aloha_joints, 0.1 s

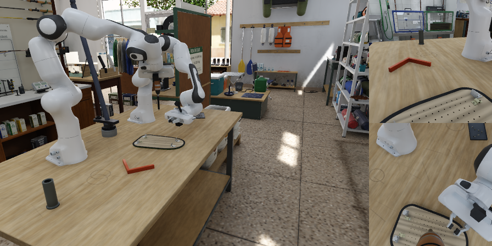R joints 19 -15 21 131 46 61 82, 373 39 381, -25 53 -81, 90 43 0, 33. L joints -13 30 25 135 79 74 19, 441 73 128, -26 -96 -11, -97 26 0, 15. Camera 1134 -1220 605, -40 86 -32, 91 42 -2
[-0.220, 0.532, 0.440, 2.354, 1.374, 1.288, 0.336, 0.19, 0.338, -0.260, 0.369, 2.292, 0.809, 1.068, 1.434, 0.41]

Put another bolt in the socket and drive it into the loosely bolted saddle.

[-0.112, 0.442, 0.443, 2.420, 1.394, 1.025, 0.369, 0.15, 0.379, -0.426, 0.393, 2.457, 0.882, 1.031, 1.483, 0.29]
